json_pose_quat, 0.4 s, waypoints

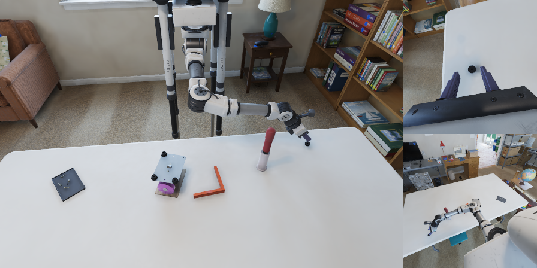R 626 490 76, -7 68 -73, 100 9 -1, 48. Base. Camera 1388 -73 851, -72 6 -69, 9 100 -1
{"arm": {"position": [0.626, 0.490, 0.076], "rotation": [0.273, -0.631, -0.685, -0.241], "gripper": 0.048}, "base": [0.000, 0.000, 0.000]}

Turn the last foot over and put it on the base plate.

{"arm": {"position": [0.626, 0.513, 0.044], "rotation": [0.312, -0.598, -0.690, -0.262]}}
